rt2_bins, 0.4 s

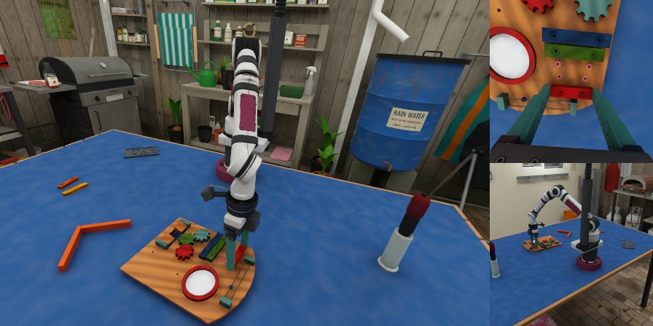R 417 172 37, 1 1 -100, -99 11 0, 62. Camera 786 292 485, -85 -28 -46, -34 94 7

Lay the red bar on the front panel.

0 128 128 123 128 129 129 100
